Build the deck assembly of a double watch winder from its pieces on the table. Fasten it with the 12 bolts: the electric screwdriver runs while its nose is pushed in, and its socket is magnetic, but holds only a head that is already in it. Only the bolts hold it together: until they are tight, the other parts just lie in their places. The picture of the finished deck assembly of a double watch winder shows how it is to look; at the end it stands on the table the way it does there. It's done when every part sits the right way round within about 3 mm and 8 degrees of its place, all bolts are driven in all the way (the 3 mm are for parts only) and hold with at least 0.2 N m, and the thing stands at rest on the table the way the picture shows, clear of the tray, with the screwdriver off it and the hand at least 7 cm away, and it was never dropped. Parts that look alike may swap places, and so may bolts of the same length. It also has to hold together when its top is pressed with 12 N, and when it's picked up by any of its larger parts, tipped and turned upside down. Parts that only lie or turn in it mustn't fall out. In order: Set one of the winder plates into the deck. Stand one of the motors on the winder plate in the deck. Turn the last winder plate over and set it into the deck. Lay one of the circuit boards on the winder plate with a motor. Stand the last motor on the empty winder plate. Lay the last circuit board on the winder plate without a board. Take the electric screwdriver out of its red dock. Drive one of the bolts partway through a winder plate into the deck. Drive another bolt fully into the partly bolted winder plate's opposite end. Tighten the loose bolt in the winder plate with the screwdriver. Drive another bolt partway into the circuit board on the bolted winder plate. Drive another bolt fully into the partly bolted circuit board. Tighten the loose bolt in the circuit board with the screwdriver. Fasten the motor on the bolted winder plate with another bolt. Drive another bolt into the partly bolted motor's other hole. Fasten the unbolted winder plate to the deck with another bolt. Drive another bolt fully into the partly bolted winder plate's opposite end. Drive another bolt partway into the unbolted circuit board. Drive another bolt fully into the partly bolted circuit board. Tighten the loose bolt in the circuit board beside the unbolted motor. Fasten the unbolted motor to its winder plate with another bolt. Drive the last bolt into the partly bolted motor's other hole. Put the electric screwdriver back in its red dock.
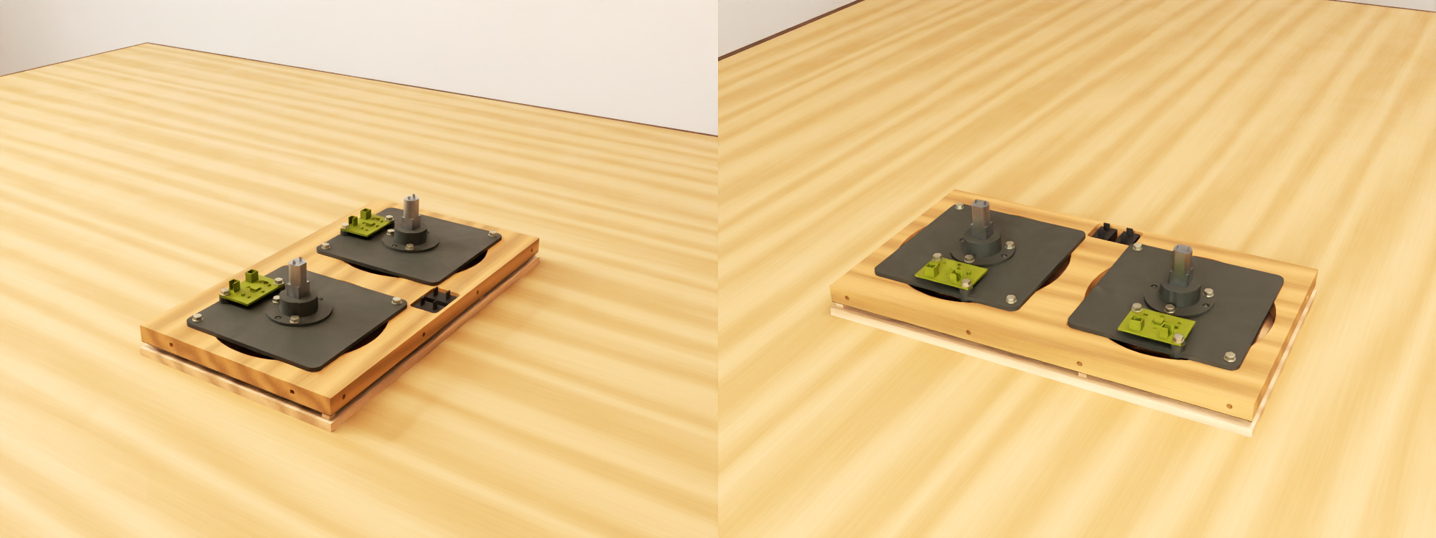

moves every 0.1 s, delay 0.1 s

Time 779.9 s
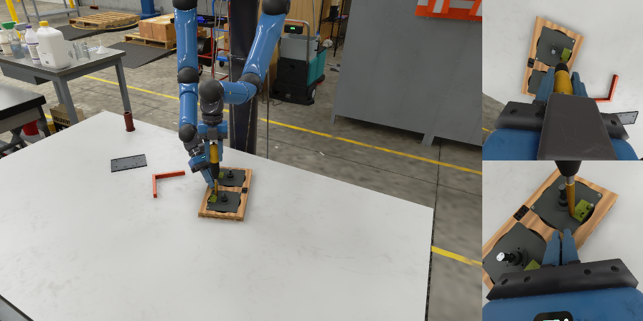C534 R477691488546566441422499438007e442623596 L479652475501599484400501495031e510615554

hold
hold
hold
hold
hold
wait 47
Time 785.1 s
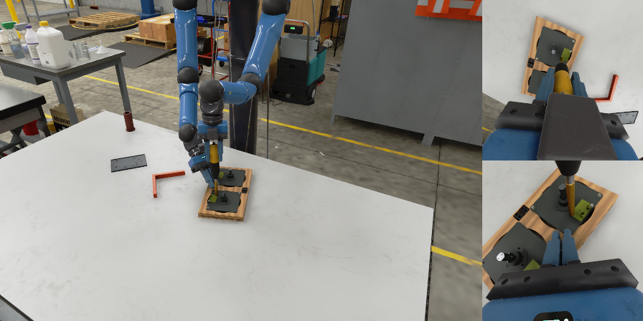C534 R477691488546566441422499438007e442623596 L479652475501599484400501495031e510615554

hold
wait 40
L500498500
L500494500
L500486500
L500475500
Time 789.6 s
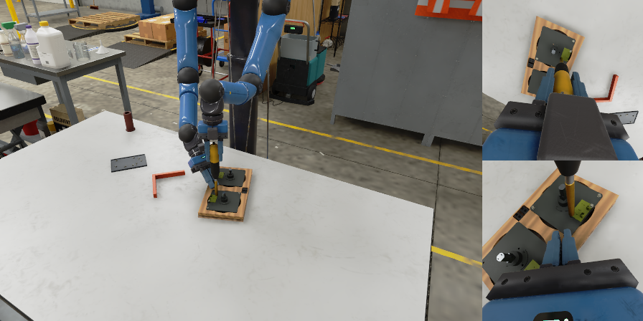C534 R477691488546566441422499438008e442623596 L479651475501599484400500495031e510615554

L503471499
L514474497499500501500
R500501502501499501500 L522482495498500501500
R499491503501498502500 L523491495497500501500
R492483506499495506500 L517497497
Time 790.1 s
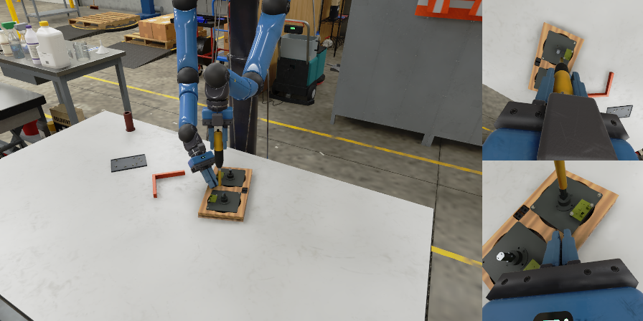C534 R477691488546566441422499437008e442623597 L484638473500598483400499496031e512613552

R476488514495486515500 L508499499499500500500
R462498522492478523500
R455502525491475526500
R455503527492474526500
R457504527493473526500
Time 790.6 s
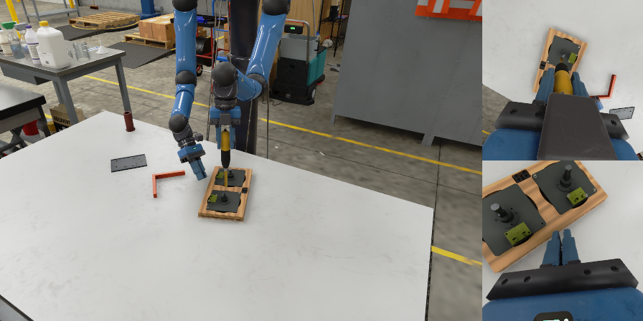C534 R462687496540575447448471420008e437630606 L489638473500598481400499496031e514615552

R457504526494473525500
R456503526496472524500
R455503527497472524500
R454503527498472523500
R454503526500472521500
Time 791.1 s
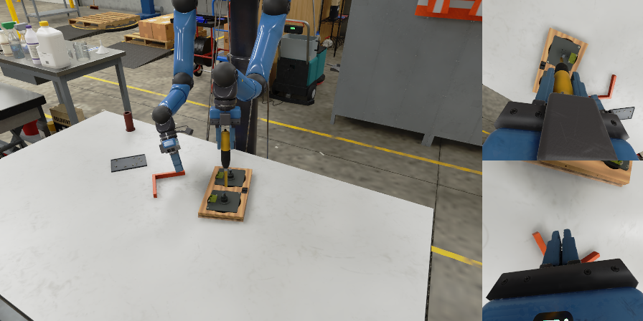C534 R436689512526587458519452414008e431635617 L489638472500598481400499496031e514615552

R454504527502471520500
R455504527503471520500
R456504526504471518500
R456504526505472517500
R455502527506472515500
